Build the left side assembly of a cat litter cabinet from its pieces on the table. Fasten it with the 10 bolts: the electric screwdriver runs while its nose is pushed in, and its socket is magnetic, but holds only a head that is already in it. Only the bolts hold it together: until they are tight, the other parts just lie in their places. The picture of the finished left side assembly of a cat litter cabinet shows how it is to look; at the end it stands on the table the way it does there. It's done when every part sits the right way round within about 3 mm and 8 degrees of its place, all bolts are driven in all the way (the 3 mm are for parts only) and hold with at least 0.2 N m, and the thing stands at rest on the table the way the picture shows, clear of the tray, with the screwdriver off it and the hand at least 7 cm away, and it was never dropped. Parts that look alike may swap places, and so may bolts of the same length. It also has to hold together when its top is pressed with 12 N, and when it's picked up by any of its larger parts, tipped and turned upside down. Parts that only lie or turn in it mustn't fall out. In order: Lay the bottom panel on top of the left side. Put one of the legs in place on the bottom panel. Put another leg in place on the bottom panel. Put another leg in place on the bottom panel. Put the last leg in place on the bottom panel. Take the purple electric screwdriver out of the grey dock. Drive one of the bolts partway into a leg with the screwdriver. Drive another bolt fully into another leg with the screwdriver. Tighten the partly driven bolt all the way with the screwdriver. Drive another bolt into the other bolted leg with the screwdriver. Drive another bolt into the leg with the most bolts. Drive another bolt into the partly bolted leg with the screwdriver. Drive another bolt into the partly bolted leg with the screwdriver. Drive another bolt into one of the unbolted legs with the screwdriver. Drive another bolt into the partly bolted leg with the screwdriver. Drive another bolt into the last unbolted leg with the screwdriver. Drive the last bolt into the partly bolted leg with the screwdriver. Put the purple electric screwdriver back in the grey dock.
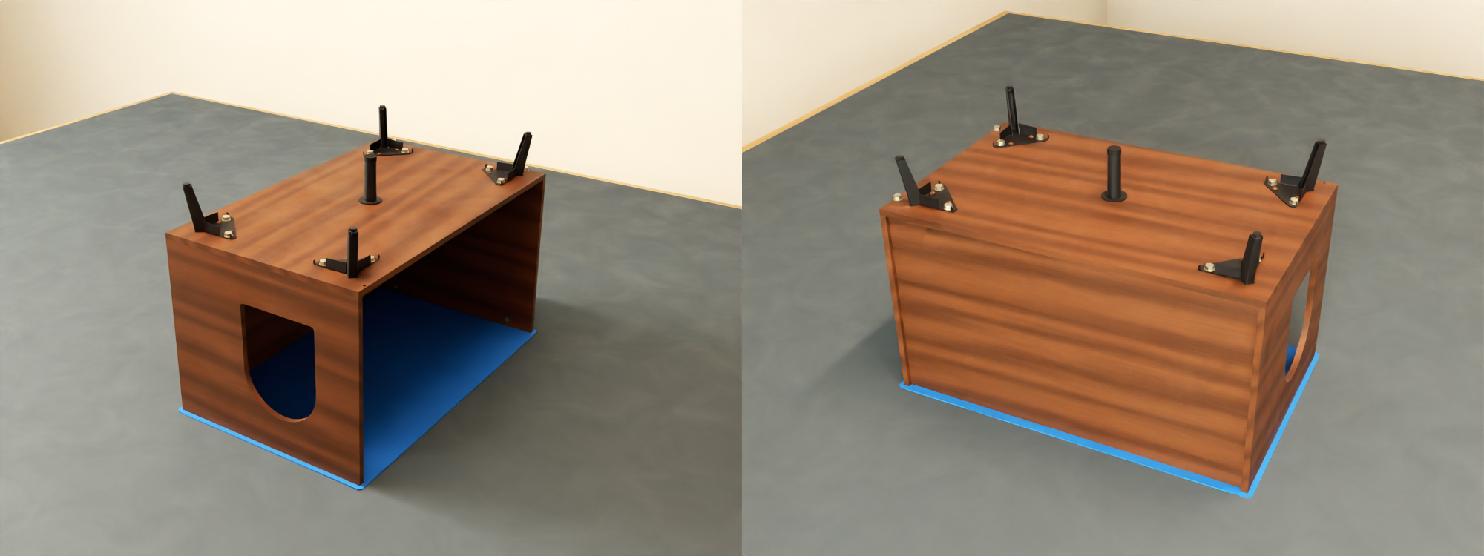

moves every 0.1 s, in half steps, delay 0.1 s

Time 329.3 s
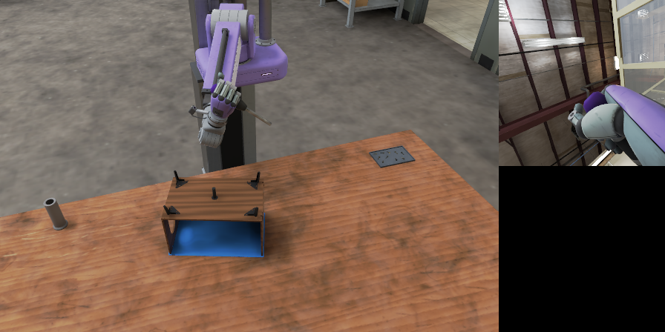C539 R484639528545425548499446416000t536565602i519531574m506529574r492526570l479527569e468683549

Rl503500482
R506498504l504500482
R520498505500500502500l503500482
R536500506500500506500
R552504505499498510500
R566510506497496512500m500499499
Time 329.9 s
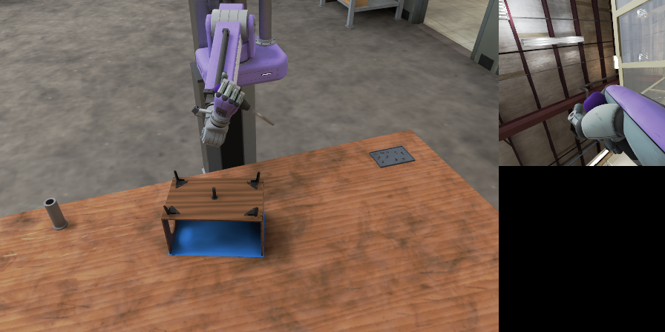C539 R488639528546425548500446416000t536565602i519531574m506529574r492526570l479527570e470683550

R579514510497496516500
R589518513497496518500
R599522516497496520500
R603526520495496522500l504501482
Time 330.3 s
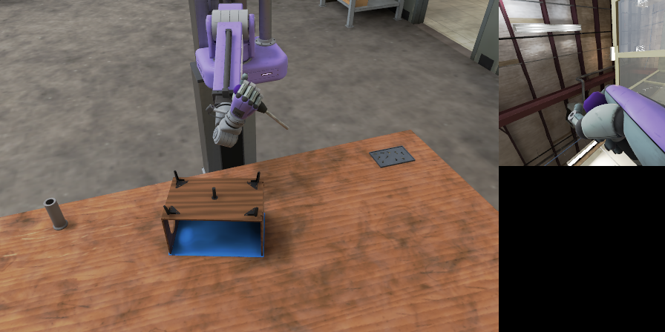C539 R506643530553432551509445417000t536565602i519531574m506528574r492526570l479527569e482684551

R602528524493496522500
R600528526493496522500m499500499r500503484
R600528526493496522500
R598528529493496522500
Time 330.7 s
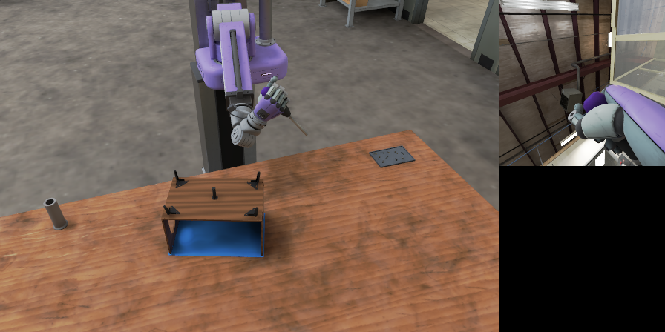C539 R528649535560442555520444419000t536565602i519531574m505528574r492526570l480527570e494686553

R592530529491496523500
R592532533491496525500
R596534535491498525500
R594534535489498523500m501501499
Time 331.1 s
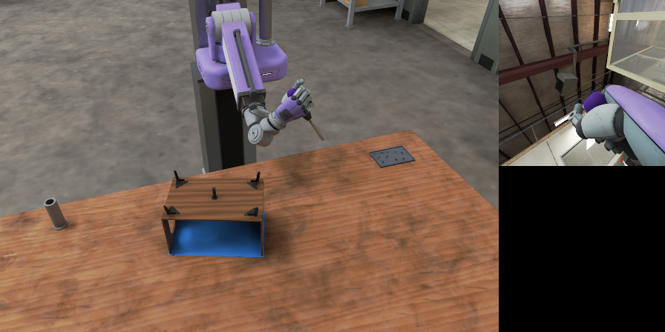C539 R548656542566454560531444423000t536565602i519531574m505528574r492526570l480527570e505687555

R592534535487498523500
R588536537487498523500t498508495
R584540541487498521500i500500481
R583542543485498521500l503500483
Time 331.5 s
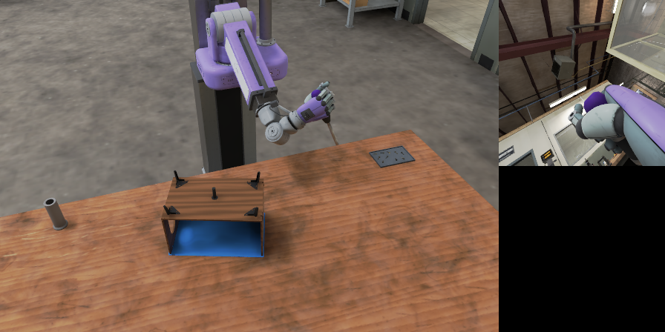C539 R568665549570468564540444428000t536565602i519531574m506529574r492526570l480527570e516689558

R583544543483496521500
R581544546483494519500m500500499
R577544548481494517500
R573544554479492517500
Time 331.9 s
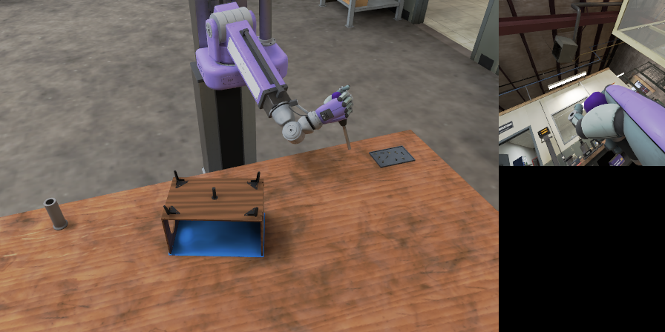C539 R585675559570483569550442436000t536565602i519531574m506529574r492526570l479527570e528691561

R569544560477492515500
R564544563477490513500
R562546563475488513500i501500481
R558550563475488511500t497508495
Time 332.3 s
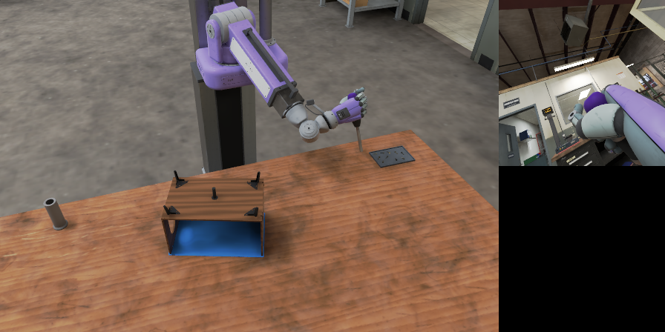C539 R600685571566501575559438448000t536565602i519531574m506529574r492526570l479527570e539694565

R558554567474488509500
R556556569472486508500m500499499
R552558571470484506500
R548558569470484504500
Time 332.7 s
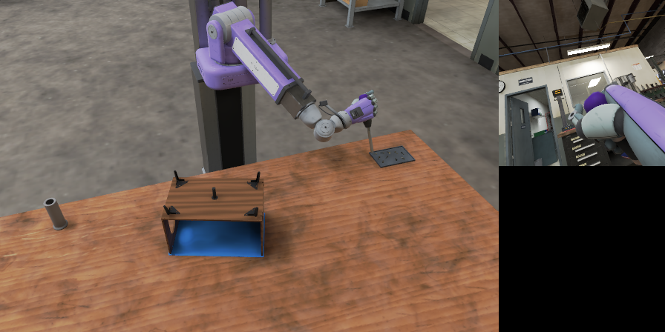C539 R612697586558518580567434466000t536565602i519531574m506529574r492526570l479527570e551699570

R542556568470486504500t498507495
R540554566470486502500
R536556568470484500500
R534556568470482498500
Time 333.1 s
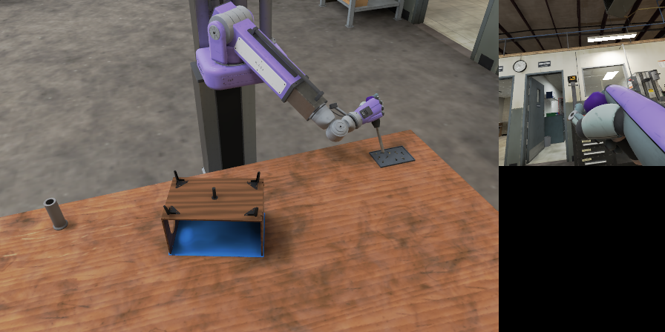C539 R621710600549534580570430487000t536566601i519531574m506528574r492526570l479527570e562704576

R530558568468482498500t498507496m500500499r499503484
R526554565470484498500
R523554561472484496500
R521550553476484493500r500503484l504501483
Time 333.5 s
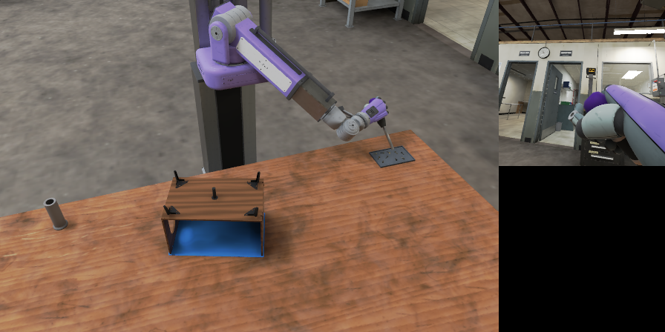C539 R627723614540548578569428509000t536566601i519531574m506528574r491526570l479527570e572709583

R516546541480486495500
R510540530484490497500m500501499
R507534518490494499500
R504528506494498498500
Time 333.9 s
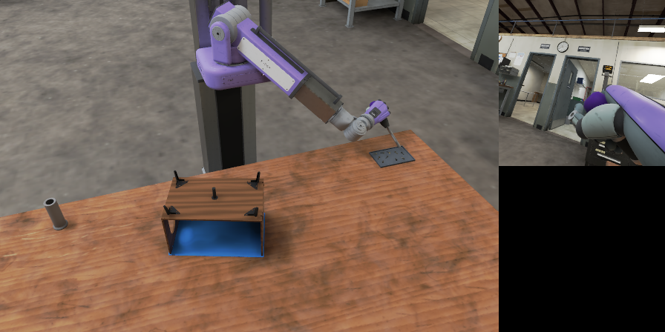C539 R630733622535556575565428524000t536566602i519531574m506529574r492526570l480527570e578714586

R502522500
R500512498
Rl503500483
hold
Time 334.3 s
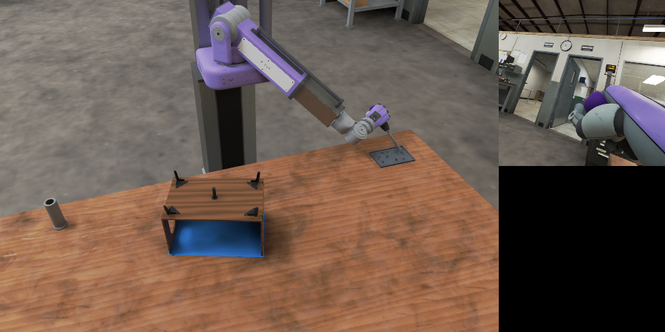C539 R631738622535557574564427525000t536566602i519531574m506529574r492526570l480527570e579717586

R498496500496500500500
hold
Rm499500499
R498498498t498506496
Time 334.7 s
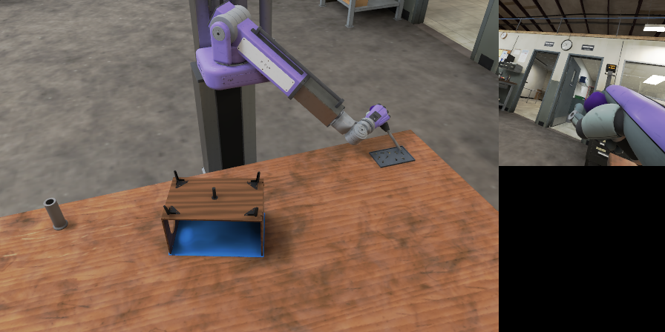C539 R631738622535558574564428526000t536566602i519531574m505529574r492526570l479527570e579717586

hold
hold
Rm500499499
Ri500500482m501499499
hold
hold
Ri501500482
Rr501503483
Rt498507496m500500499
hold
hold
hold
hold
Rr500503483
Rm500501499
Rl504500483
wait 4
Rr499503483
Rm500500499
R496498496
R494500494
R498502492l503500483
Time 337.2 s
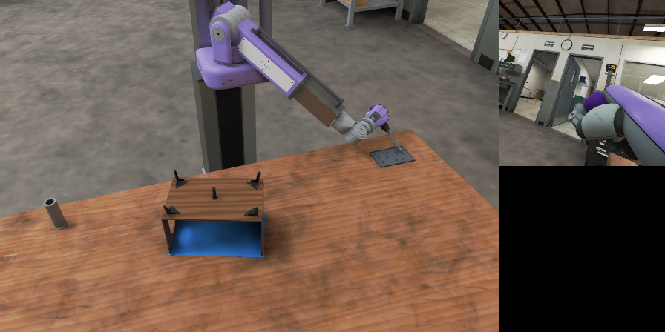C539 R631738621535558574564428526000t536565602i519531574m506529574r491526570l480527570e578717585

R502500494
R502498494
R502498494m500499499
R506496496500502500500r500503483
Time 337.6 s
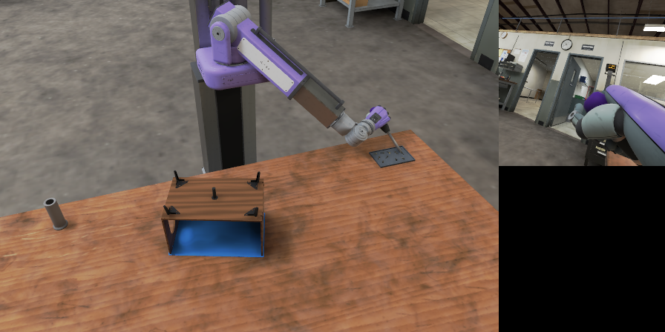C539 R631739620535558574564428526000t536565602i519531574m506529574r491526570l479527570e579717584

R510496495500504500500
R512496495500504500500
R514498493498506500500
R520498491498506500500
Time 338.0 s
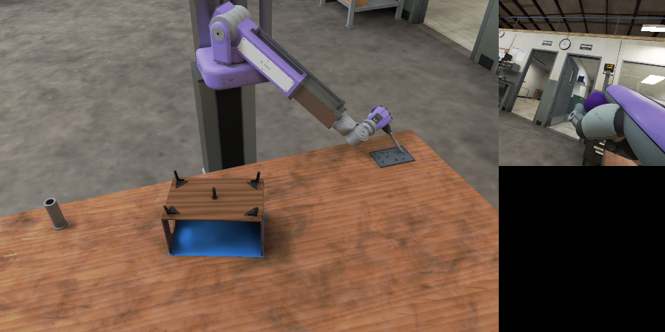C539 R634738619537557573565428524000t536565602i519531574m506528574r492526570l479527570e581718584

R521498489500508500500
R523498489500508500500m500500499
R523498489500508500500
R525498489500508500500r501503483
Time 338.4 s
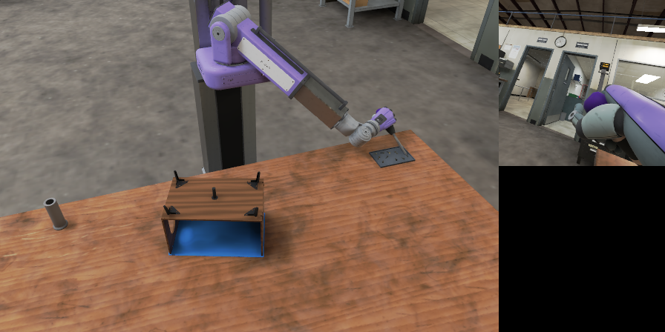C539 R639739617541558571566428521000t536565602i519531574m506528574r492526570l479527570e583718583

R525498489500510502500l504500483
R523498489500510500500
R518496491500508500500m500501499
R510496493
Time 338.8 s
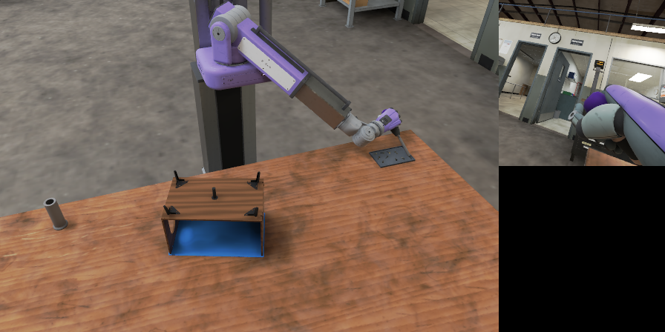C539 R644739614545558568567428517000t536565602i519531574m506528574r492526570l480527570e586718583

R504496496
hold
Ri500500483r500503484
R498498500
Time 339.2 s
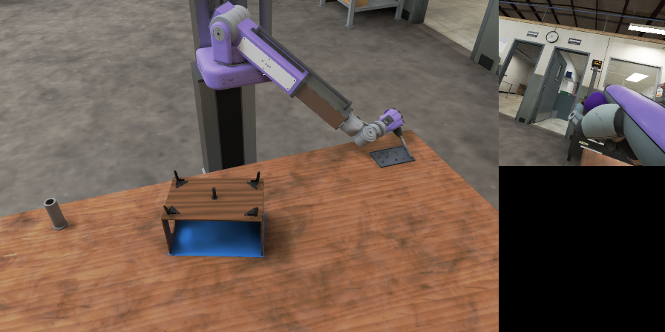C539 R645739614546558568567428516000t536565602i519531574m506529574r492526570l480527570e586718583

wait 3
Rm500500499
Ri501500483r499503483
hold
Rl503500483
Rm500499499
hold
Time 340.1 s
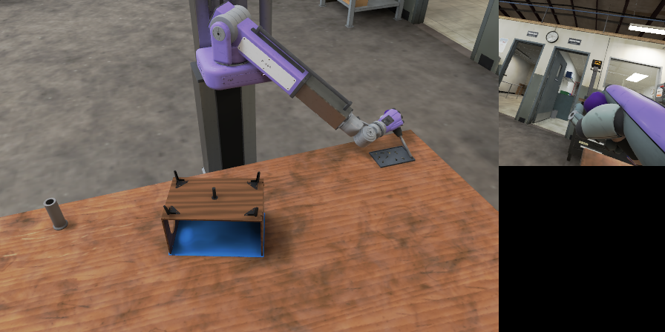C539 R645739614546558567567428516000t536565602i519531574m506529574r491526570l479527570e586718583

hold
hold
Rt498508495
Rr500503483
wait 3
Rm500500498
hold
hold
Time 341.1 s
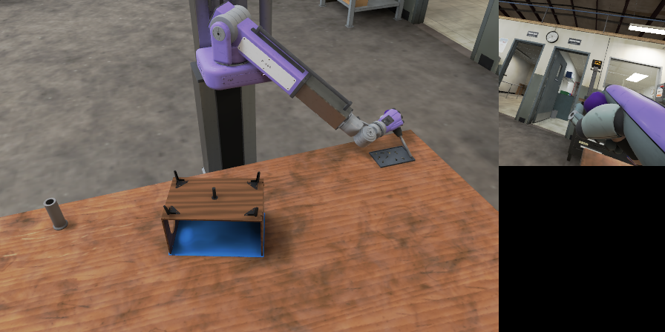C539 R645739614546558568567428516000t536566601i519531574m505529574r492526570l479527570e586718583

hold
Rr501503484
Rl504500483
hold
Rm500501499
hold
R502496500500504500500
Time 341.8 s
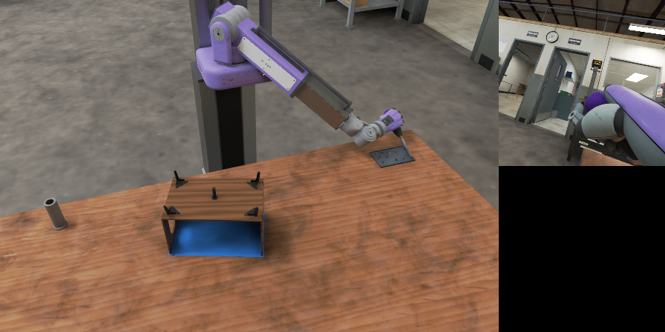C539 R645739614546558567567428516000t536566601i519531574m505529574r492526570l480527570e586718583

R514498501500512500500r500503483
R526498505500520500500m500500499
R534498504500524500500
R530498502500522500500
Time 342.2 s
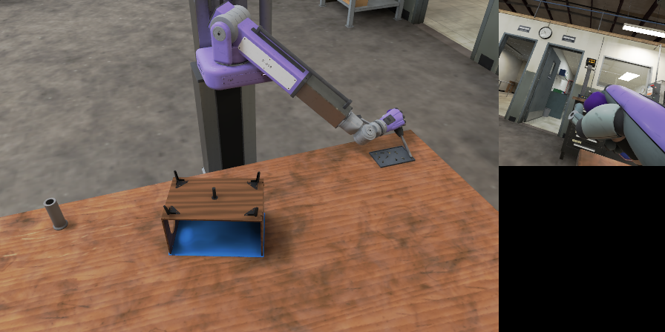C539 R651739614553558562569428508000t536566601i519531574m505529574r492526570l480527570e587718587

R516498499
R504498498
R500498496500502500500t498507496
R498500498r499503483l503500483
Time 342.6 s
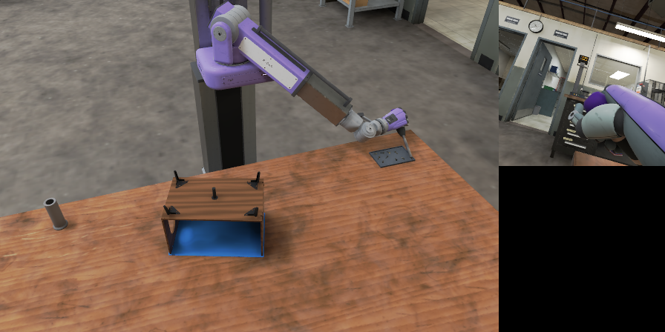C539 R653739614557558559569428505000t536566601i519531574m505529574r492526570l480527570e587718589

R498504500496500500500m500499499
R498508502494500498500
R498508502494500498500
R498506500494500498500
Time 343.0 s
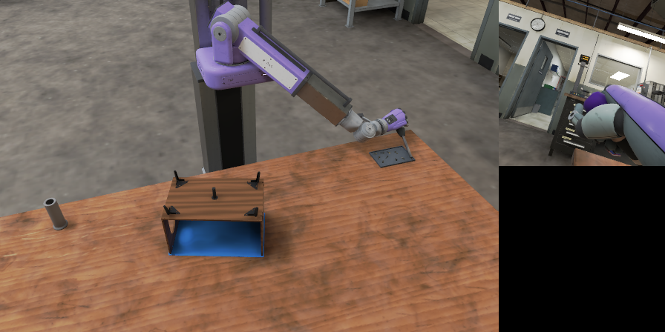C539 R653741614557560556568427508000t536565602i519531574m505528574r491526570l479527570e587719590

hold
R498496498m500500499
hold
hold
